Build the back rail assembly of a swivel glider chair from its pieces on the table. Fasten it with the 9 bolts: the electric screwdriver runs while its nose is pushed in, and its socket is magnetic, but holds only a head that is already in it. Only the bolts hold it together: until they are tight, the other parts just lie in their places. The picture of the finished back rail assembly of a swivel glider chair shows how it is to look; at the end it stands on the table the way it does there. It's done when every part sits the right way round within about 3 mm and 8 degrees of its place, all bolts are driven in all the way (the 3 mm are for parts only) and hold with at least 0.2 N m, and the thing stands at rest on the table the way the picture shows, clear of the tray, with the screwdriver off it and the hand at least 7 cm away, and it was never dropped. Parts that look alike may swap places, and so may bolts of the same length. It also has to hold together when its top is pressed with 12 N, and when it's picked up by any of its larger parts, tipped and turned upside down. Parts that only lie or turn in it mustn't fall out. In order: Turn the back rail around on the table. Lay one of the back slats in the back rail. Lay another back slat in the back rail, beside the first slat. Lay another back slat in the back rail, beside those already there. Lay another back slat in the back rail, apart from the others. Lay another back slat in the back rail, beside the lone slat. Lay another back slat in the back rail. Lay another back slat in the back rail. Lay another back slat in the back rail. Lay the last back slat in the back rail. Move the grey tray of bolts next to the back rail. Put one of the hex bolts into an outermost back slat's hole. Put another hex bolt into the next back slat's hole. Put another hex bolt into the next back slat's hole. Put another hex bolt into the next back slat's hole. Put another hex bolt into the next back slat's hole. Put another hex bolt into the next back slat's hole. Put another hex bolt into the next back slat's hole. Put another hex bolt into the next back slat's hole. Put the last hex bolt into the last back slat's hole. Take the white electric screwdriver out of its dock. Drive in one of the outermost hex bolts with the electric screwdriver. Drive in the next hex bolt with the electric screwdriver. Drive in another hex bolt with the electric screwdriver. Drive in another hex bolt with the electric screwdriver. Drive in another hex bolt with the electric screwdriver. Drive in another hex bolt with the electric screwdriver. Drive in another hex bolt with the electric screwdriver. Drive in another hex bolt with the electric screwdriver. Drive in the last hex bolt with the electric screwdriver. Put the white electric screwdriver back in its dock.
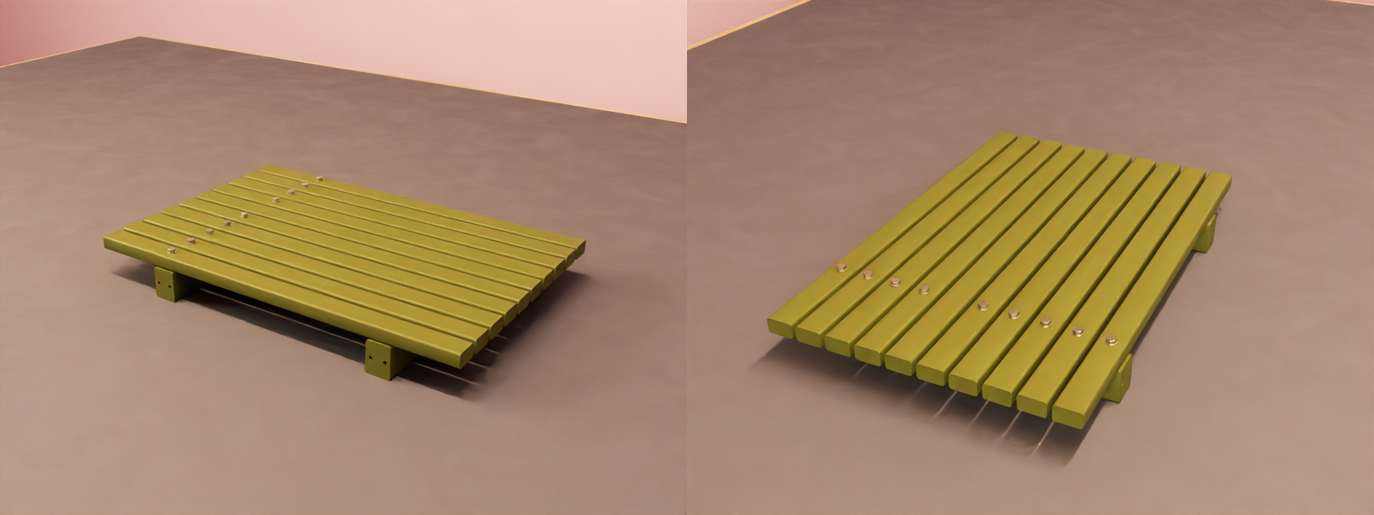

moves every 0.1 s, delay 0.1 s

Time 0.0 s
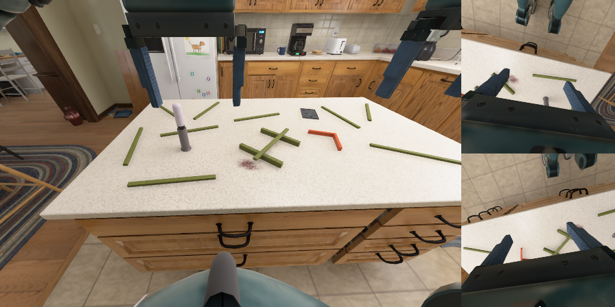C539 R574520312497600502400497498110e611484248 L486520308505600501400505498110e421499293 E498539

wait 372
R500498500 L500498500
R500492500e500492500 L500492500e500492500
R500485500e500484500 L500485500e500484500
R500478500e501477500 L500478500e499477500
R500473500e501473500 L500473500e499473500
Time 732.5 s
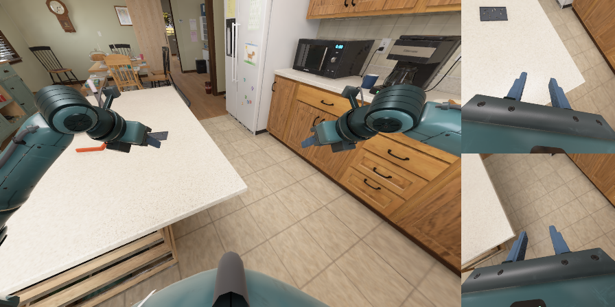C539 R564567345493577563599498513044e625540265 L439566342506577563599505485045e383568273 E500539

B511477503
B510479503
B509480503
B509481503
B508483503
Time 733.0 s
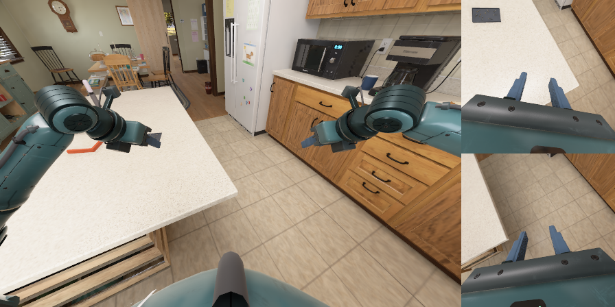C539 R564567345493577563599498513044e626540265 L439566342506577563599505485045e383568273 E500539

B508484503
B507486502
B506487502
B505489502
B505490501
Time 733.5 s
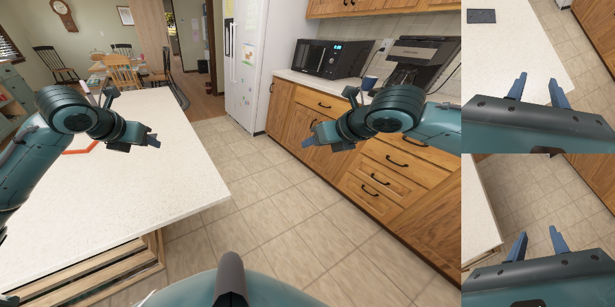C539 R564567345493578563599498513044e626540265 L439566342506577563599505485045e384568273 E500539

B504492501
B503493501
B502495501
B502496500
hold
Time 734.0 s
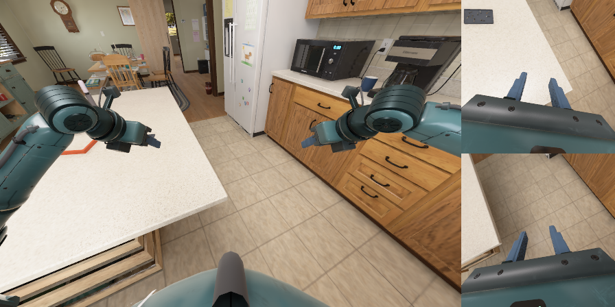C539 R564567345493577563599498513044e626540266 L439566342506577563599505485045e384568273 E500539

hold
hold
hold
hold
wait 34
B501498502
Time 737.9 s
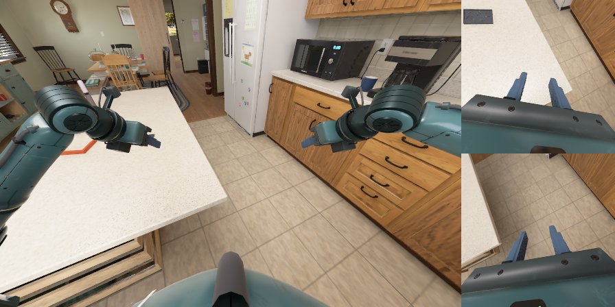C539 R564567345493577563599498513044e627540266 L439566342506577563599505485045e384568273 E500539

B503495505
B505491509
B507487513
B509483517
B511480520
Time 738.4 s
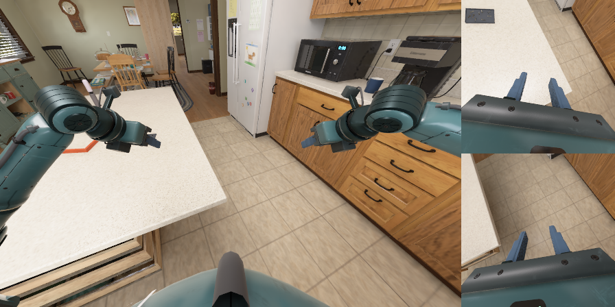C539 R564566345493577563599498513044e626540265 L439566342506577563599505485045e384568274 E500539

B513477523
B515474526
B516471529
B518469532
B519467534
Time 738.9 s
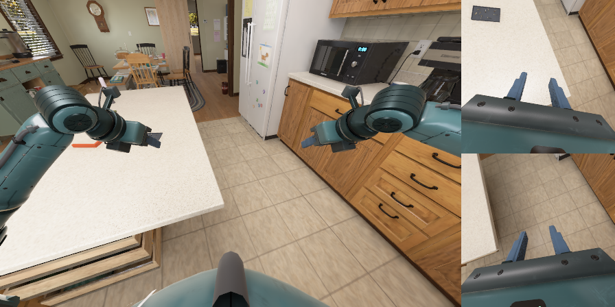C539 R564567345493578563599498513044e625540263 L439566342506577563599505485045e383568274 E500539

B520465536
B521463537
B522462538
B522462539
B522462539
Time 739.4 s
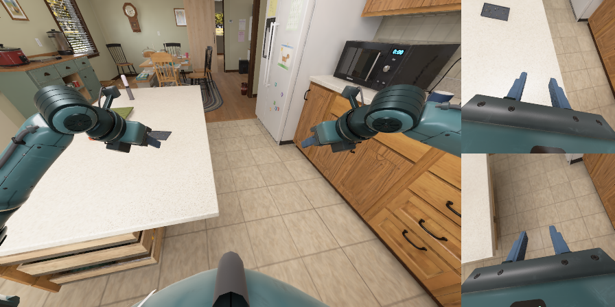C539 R564567345493578563599498513044e625540263 L439566342506577563599505485045e383568274 E500539

B522462539
B522463538
B521463537
B520464536
B519466534
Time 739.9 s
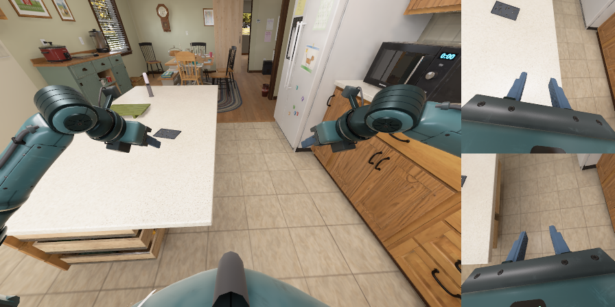C539 R564567345493578563599498513044e625540263 L439567342506577563599505485045e383568274 E500539

B518469532
B517471530
B515474527
B513476524
B512480520
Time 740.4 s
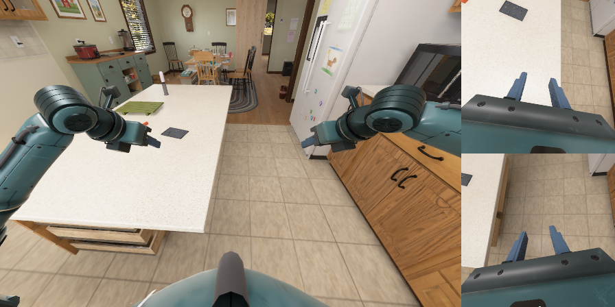C539 R564567345493578563599498513044e626540264 L439566342506577563599505485045e383568273 E500539

B510483517
B507487513
B505490510
B503494506
hold
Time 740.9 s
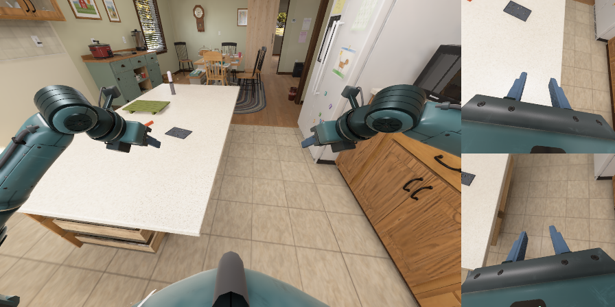C539 R564567345493577563599498513044e626540265 L439566342506577563599505485045e384568273 E500539

B501498503
B501496507
B503493511
B504490515
B505487520
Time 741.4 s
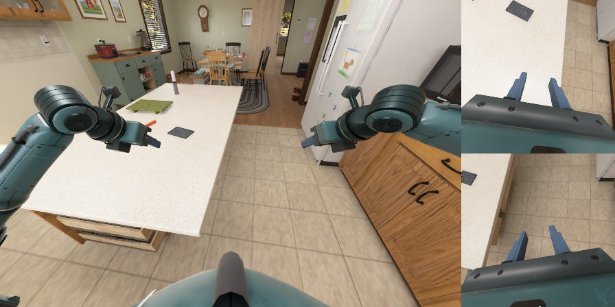C539 R564566345493577563599498513044e626540265 L439566342506577564599505485045e384568274 E500539

B506485524
B507483528
B508480532
B509478536
B510476539
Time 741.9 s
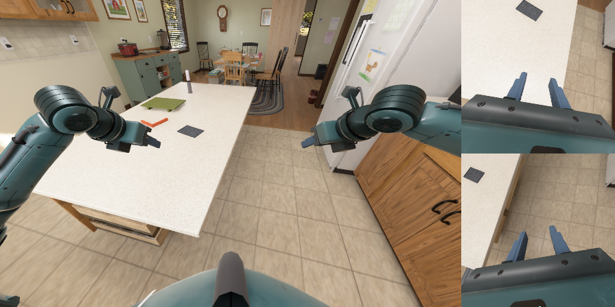C539 R564567345493578563599498513044e626540264 L439566342506577563599505485045e384568274 E500539

B512473543
B512471546
B513470549
B514469551
B515467554
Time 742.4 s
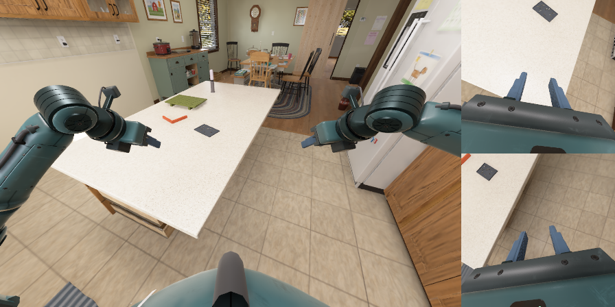C539 R564566345493577563599498513044e626540263 L439566342506577564599505485045e383568275 E500539

B515465556
B516464558
B516463560
B517462562
B517461563
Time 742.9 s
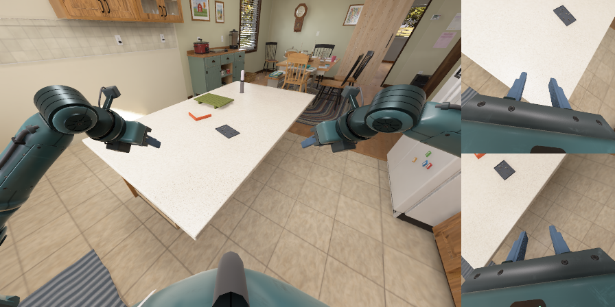C539 R564567345493578563599498513044e626540262 L439566342506577563599505485045e383568275 E500539

B517461564
B517461564
B518461564
B518460564
B518460564
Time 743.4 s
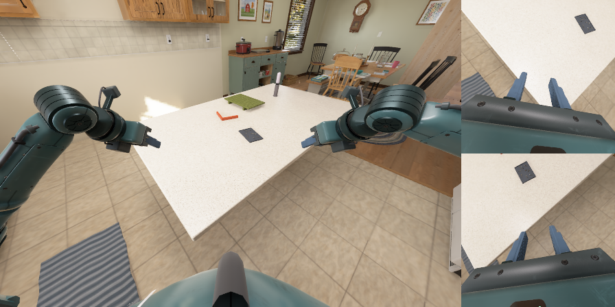C539 R564566345493578563599498513044e625540262 L439566342506577564599505485045e383568275 E500539

B517461564
B517462563
B517462561
B517463560
B516464558
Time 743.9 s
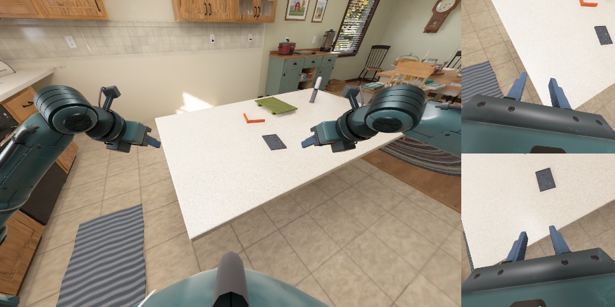C539 R564567345493578563599498513044e625540262 L439566342506577564599505485045e383568275 E500539

B515466556
B514467554
B514468552
B513470549
B512472545
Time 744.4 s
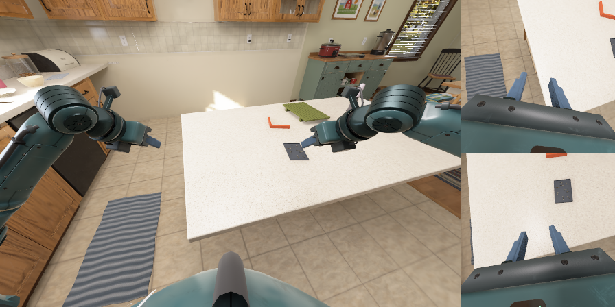C539 R564567345493578563599498513044e626540263 L439566342506577564599505485045e383568275 E500539

B511474542
B510476539
B509478536
B508480532
B507483528
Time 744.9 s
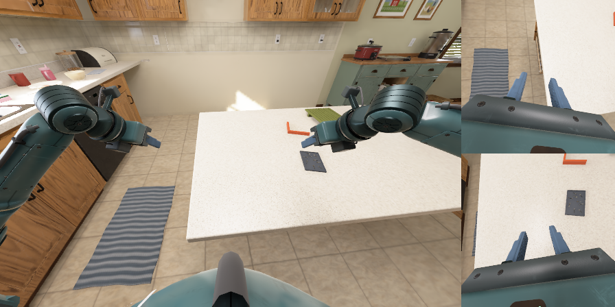C539 R564567345493578563599498513044e626540264 L439566342506577563599505485045e384568274 E500539

B506485524
B505488519
B504490515
B503493511
B501496507
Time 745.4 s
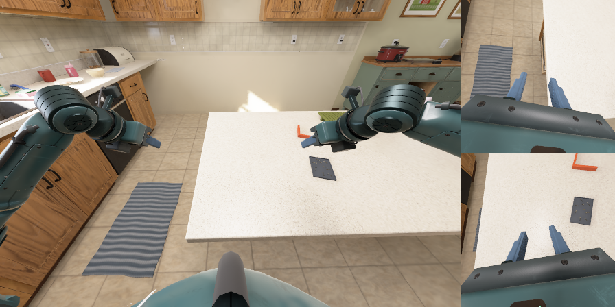C539 R564567345493578563599498513044e626540265 L439566342506577563599505485045e384568274 E500539

hold
hold
hold
hold
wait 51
R503502502500501500500
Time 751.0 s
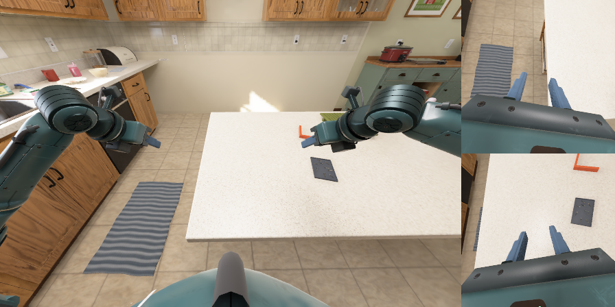C539 R564567345493577563599498513044e627540266 L439566342506577563599505485045e384568273 E500539

R507506505499502500514
R514512510498503500500
R519517515498504500523
R525522520498506500500
R530526523497508500520
